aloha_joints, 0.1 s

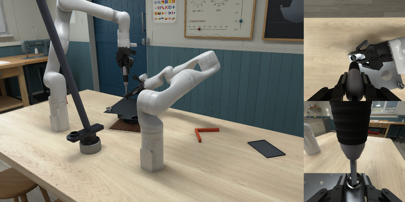R joints -5 78 -67 83 1 34 89, 460 167 134, -30 84 -45, 94 34 0, 34. L joints 5 18 -22 89 8 74 -29, 453 175 293, 0 1 -100, 0 -100 -1, 31. Camera -679 -907 599, 75 58 -31, 61 -79 -2
[0.095, 0.316, -0.388, 1.555, 0.132, 1.292, -0.504, 0.36, -0.087, 1.357, -1.162, 1.455, 0.020, 0.596, 1.547, 0.40]

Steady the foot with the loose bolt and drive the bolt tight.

[0.094, 0.319, -0.386, 1.551, 0.132, 1.294, -0.500, 0.25, -0.087, 1.357, -1.162, 1.453, 0.020, 0.598, 1.547, 0.28]
